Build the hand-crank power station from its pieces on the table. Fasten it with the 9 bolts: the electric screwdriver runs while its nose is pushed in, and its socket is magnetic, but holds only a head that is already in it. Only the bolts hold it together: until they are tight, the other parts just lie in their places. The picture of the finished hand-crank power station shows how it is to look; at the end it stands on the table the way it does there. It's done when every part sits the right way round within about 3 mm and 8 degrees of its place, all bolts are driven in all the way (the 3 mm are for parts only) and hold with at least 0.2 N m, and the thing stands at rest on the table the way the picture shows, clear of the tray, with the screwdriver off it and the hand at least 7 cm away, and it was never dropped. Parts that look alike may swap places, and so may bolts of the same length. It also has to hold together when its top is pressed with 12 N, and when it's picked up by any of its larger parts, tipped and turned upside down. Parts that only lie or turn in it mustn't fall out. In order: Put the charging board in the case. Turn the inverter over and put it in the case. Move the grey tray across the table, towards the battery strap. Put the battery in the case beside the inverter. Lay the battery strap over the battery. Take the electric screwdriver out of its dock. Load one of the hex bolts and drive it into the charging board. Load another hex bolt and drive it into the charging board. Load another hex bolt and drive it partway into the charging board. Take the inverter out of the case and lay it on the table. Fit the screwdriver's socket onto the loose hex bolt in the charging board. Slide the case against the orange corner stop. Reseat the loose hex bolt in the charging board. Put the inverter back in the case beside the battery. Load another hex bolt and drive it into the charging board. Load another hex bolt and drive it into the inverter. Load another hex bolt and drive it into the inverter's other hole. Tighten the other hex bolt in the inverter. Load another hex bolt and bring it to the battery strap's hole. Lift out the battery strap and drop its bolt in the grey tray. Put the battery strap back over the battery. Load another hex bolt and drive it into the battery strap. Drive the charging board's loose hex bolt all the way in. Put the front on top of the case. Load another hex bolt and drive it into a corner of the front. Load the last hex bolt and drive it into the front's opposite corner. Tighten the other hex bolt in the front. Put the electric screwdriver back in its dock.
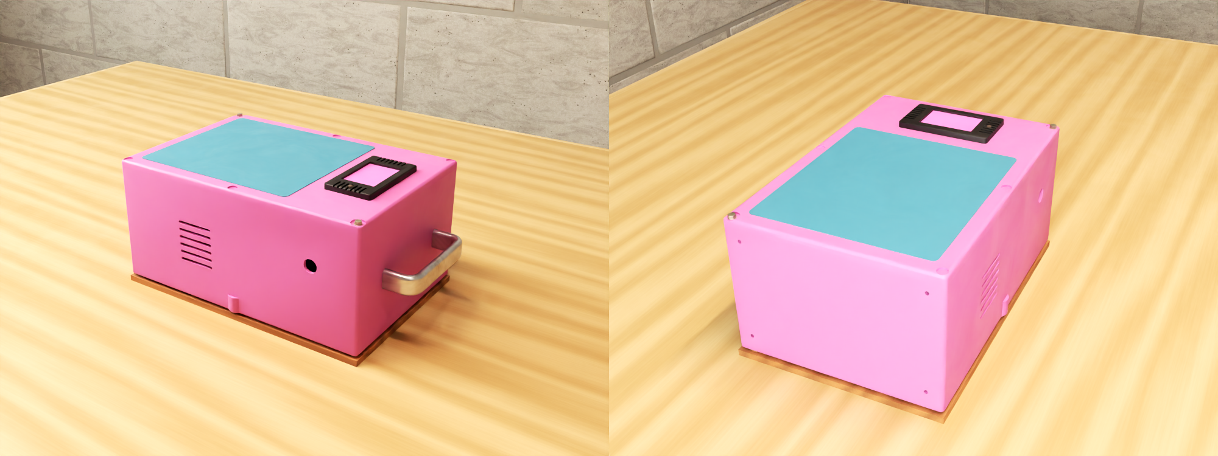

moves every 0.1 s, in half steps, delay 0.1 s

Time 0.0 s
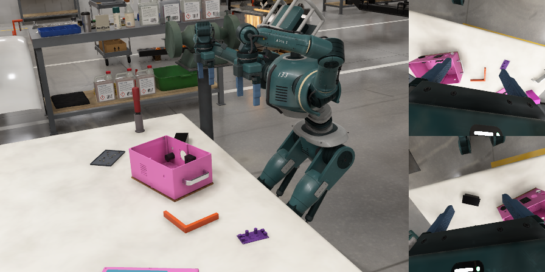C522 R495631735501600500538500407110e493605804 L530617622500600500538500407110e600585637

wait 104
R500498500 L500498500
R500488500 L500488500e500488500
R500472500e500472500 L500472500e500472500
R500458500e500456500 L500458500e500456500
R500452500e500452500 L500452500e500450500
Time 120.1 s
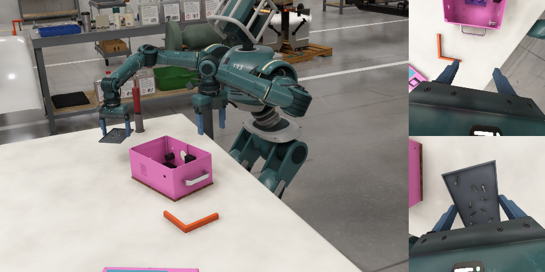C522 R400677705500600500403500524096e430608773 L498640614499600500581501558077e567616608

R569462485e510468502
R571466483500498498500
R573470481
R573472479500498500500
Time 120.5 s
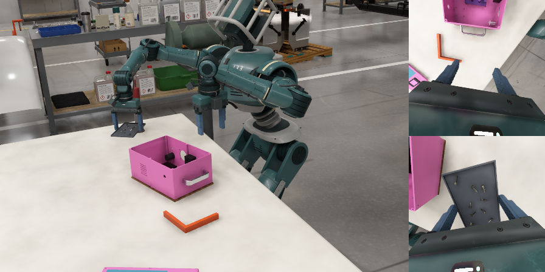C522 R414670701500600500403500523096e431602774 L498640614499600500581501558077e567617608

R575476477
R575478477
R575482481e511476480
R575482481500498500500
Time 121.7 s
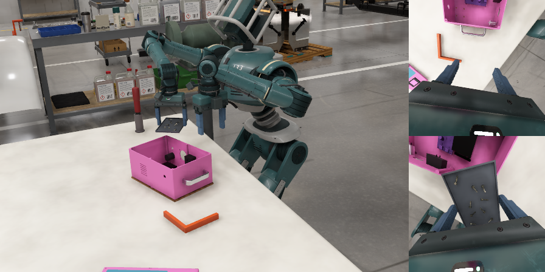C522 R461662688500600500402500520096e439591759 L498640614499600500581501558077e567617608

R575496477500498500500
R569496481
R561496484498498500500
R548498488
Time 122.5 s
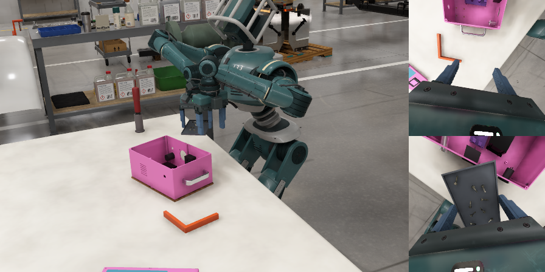C522 R484663681500600500402500518096e448588745 L498640614499600500581501558077e567617608

hold
hold
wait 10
B500502499
B500504499
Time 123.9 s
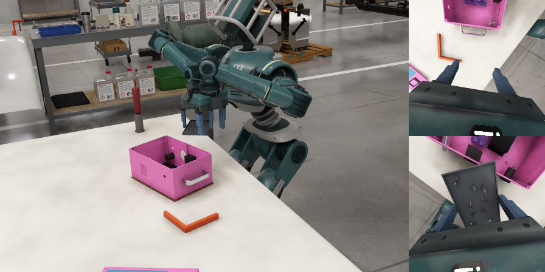C522 R485663681500600500402500518096e448588744 L498640614499600500581501558077e567617608

B500507498
B500510497
B500512496
B500515495
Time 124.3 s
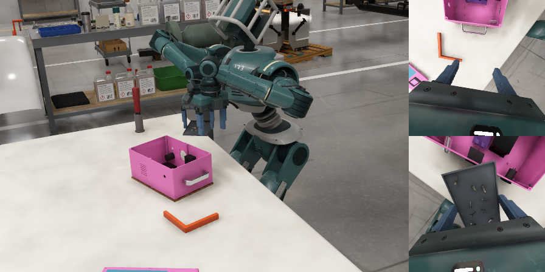C522 R486663679500600500402500519096e450588743 L499640612499600500582501558077e568617606

B500517494
B500519493
B500521493
B500524492
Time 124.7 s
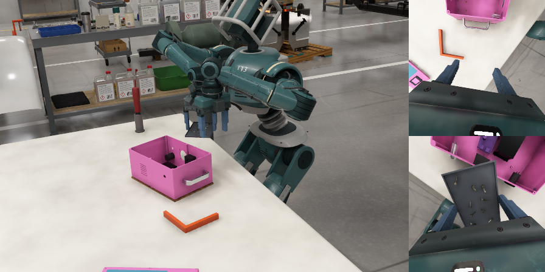C522 R489663674500600500402500520096e453588738 L500640607499600500583501556077e569617600

B500526492
B500528491
B500530490
B500532489
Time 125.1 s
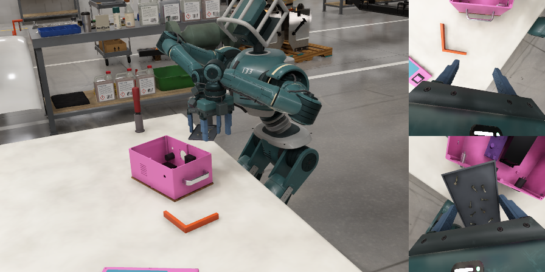C522 R493663666500600500403500523096e459588731 L503640599499600500584501554077e571617590

B500533489
B500534489
B500536488
B500537488
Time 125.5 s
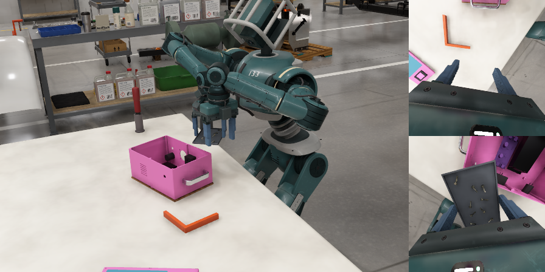C522 R497663656500600500403500526096e466588722 L505640588499600500586501552077e573617577

B500538488
B500539487
B501540487
B501541486
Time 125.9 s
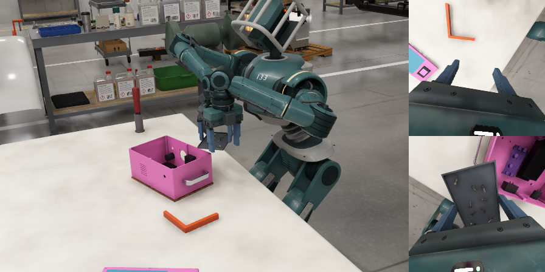C522 R502663644500600500404500529096e473588711 L508640576499600500587501549077e575617562

B500541486
B500541486
B500542487
B500542487
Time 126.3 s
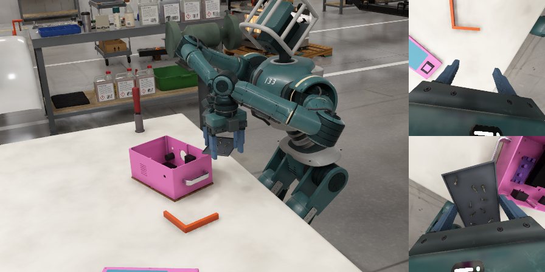C522 R507663631500600500406500533096e481588699 L510640563499600500589501545077e577617546

B500541487
B501540486
B501540486
B500539487
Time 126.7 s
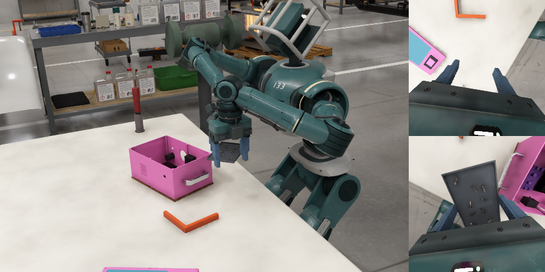C522 R512663618500600500407500537096e488588687 L512640549499600500591501541077e578617530

B500538488
B500537488
B500536488
B500534489
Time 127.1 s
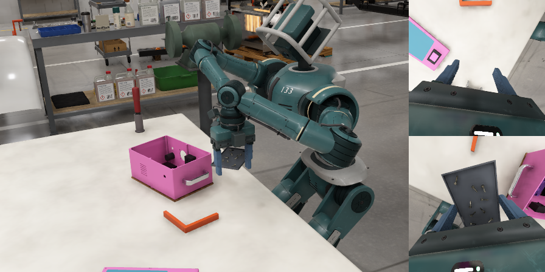C522 R515663605500600500408500540096e494588675 L513640536499600500593501538077e578617515

B500533489
B500532489
B500530490
B500528491
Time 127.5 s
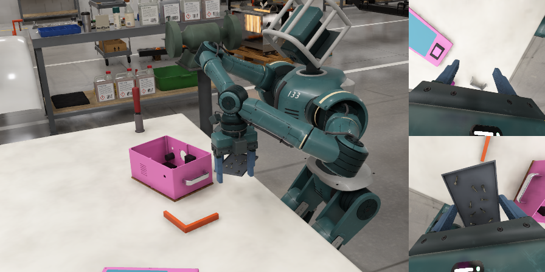C522 R518663593500600500410500543096e499588664 L513640525499600500594501535077e578617502

B500526492
B500524492
B500521493
B500519493
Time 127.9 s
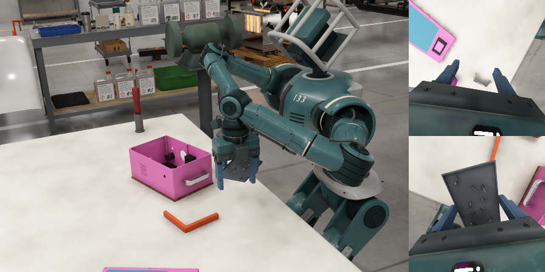C522 R520663584500600500411500546096e503588656 L514640516499600500595501532077e577617491

B500517494
B500515495
B500513496
B500510497
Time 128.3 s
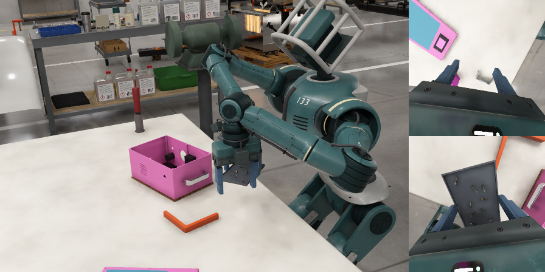C522 R521663579500600500412500547096e505588650 L513640511499600500595501531077e577617484

B500507498
B500504499
hold
hold
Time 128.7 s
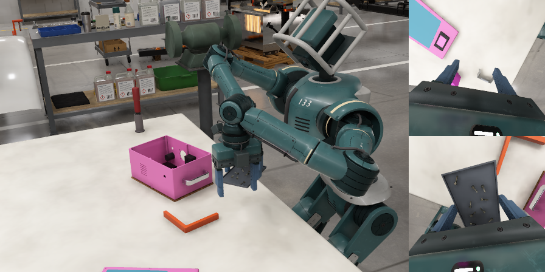C522 R522663576500600500412500548096e506588647 L513640508499600500595501530077e577617481

hold
hold
hold
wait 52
R502498496
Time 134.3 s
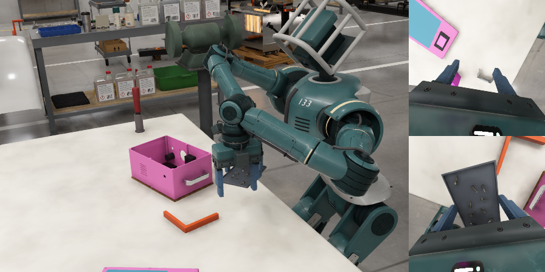C522 R522663576500600500412500548096e506588647 L513640508499600500595501530077e577617481

R506504492
R513518486
R515532481
R515546477
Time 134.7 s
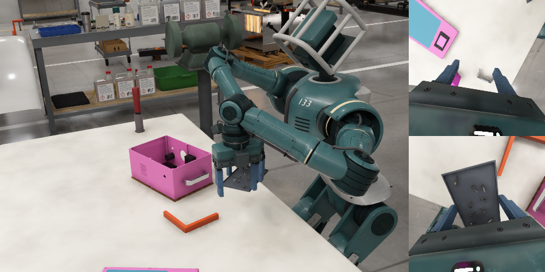C522 R523667574500600500412500548096e507589645 L513640508499600500595501530077e577617481

R515556477
R515564479
R515568479
R513570480
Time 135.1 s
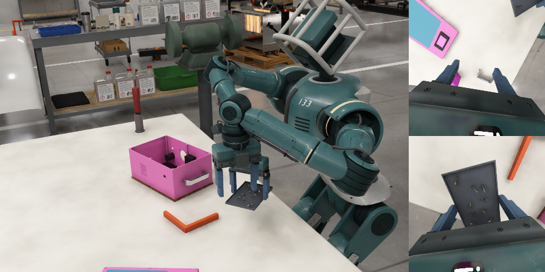C522 R526681569500600500412500548096e507596637 L513640508499600500595501530077e577617481

R513570480498498500500
R511562484
R510552488
R508542492
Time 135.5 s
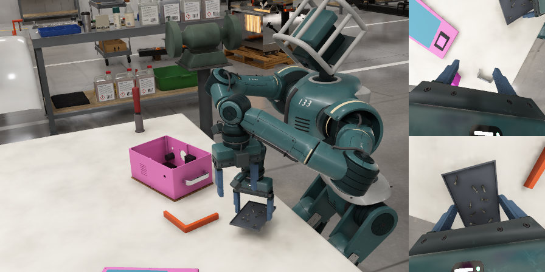C522 R529696565500600500412500547096e507605630 L513640508499600500595501530077e577617481

R504530496
R502518498e496526498
R500508500
Re494518504
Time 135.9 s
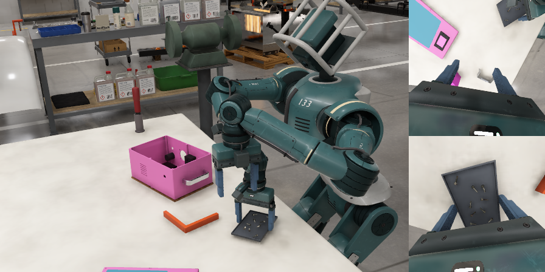C522 R530703564500600500412500547096e508611627 L513640508499600500595501530077e577617481

hold
hold
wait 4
R500496502
R500498502
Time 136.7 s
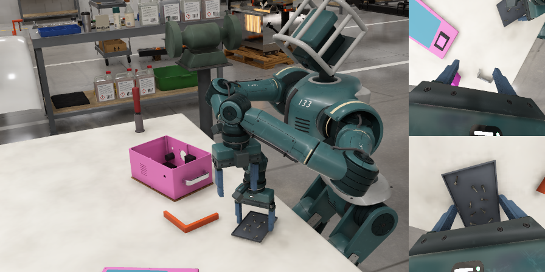C522 R530703564500600500412500547096e507612627 L513640508499600500595501530077e577617481

R500500500
hold
R502498500
R500500500
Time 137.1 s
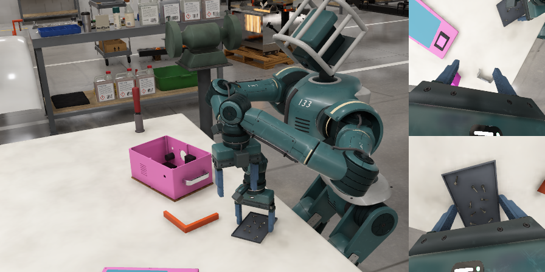C522 R529704564500600500412500547096e507613627 L513640508499600500595501530077e577617481

R500500500
R500494500
hold
hold
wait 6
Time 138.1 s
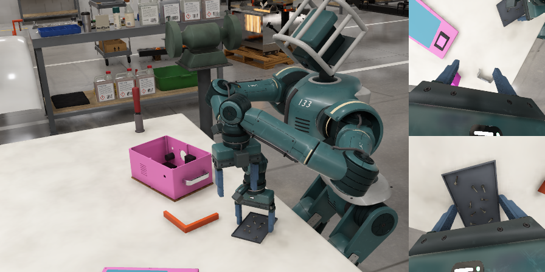C522 R530704564500600500412500547096e507613627 L513640508499600500595501530077e577617481

R500494500500500500514
R500500500
hold
hold
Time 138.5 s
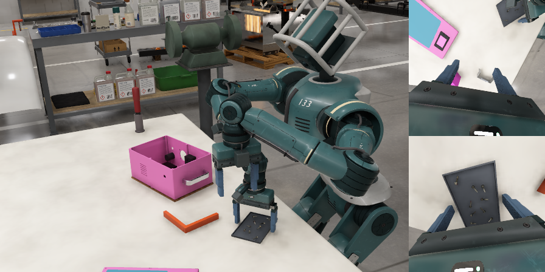C522 R530704564500600499412500547110e507613627 L514640508499600500595501530077e577617481

hold
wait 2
R500496500
R500490500
R500480500
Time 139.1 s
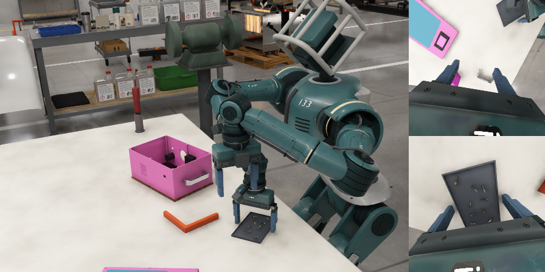C522 R530704564500600500412500547110e507613627 L514640508499600500595501530077e577617481

R500470502
R500464502
R500462500
R500468500
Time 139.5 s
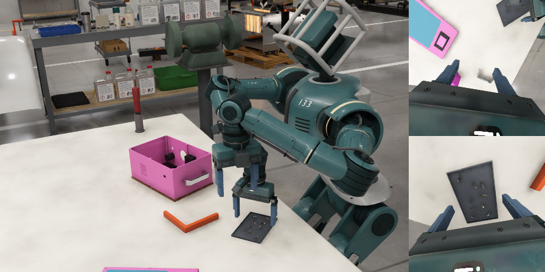C522 R530697564500600499412500547110e507610629 L514640508499600500595501530077e577617481

R498478502
R500488500
hold
hold
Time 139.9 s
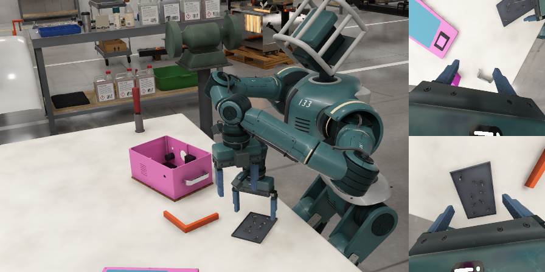C522 R530693564500600499412500547110e507607630 L514640508499600500595501530077e577617481

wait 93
L500500498500500500510
L499502486500496500500e508494498
L497504470500490500500
L494510448500482500500
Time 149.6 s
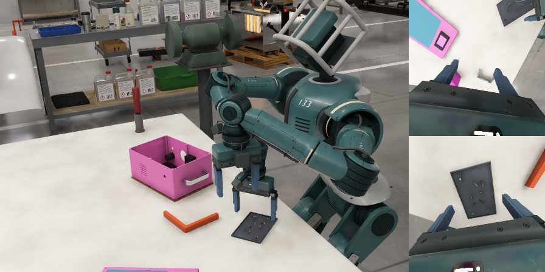C522 R530693564500600500412500547110e507607630 L513640507499600500595501531085e577616481

L491518428500478500500
L491528412500474500500e520504495
L491536406500470500500
L491540406498468500500
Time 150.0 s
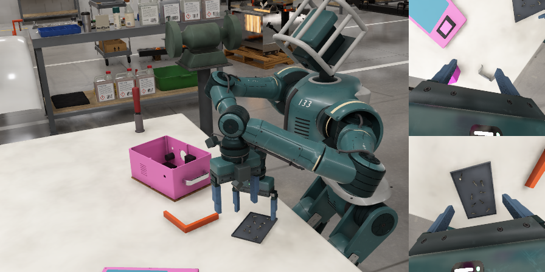C522 R530693564500600500412500547110e507607630 L512644493499600501589500545087e581617480

L491548406498470500500
L492556404498470500500
L492558404500470502500
L490560404500470502500
